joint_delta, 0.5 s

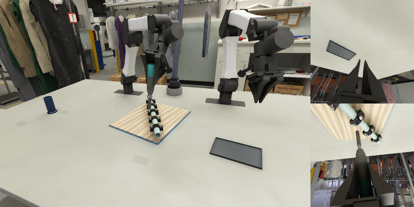R joints 56 25 64 69 131 50, 376 8 187, 70 -15 -70, 9 99 -12, 31. L joints -22 -14 116 53 88 -4, 313 402 128, 40 14 -91, -32 95 0, 12. Camera 971 268 381, -84 -35 -41, -37 93 -4

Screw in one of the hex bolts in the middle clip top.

R515484531507518523490 L500500500500500500501
